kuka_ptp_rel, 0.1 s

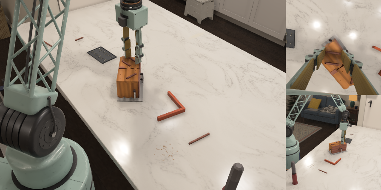R joints 9 27 119 0 33 -158, 656 -94 131, 1 0 -100, -52 -86 0, 59. Torso joints 11. Base. Camera -384 -426 822, 73 20 -65, 26 -97 0

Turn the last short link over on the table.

PTP_REL {A1 0.00, A2 -0.06, A3 -0.05, A4 0.00, A5 0.12, A6 0.00}
GRIP(59.0)
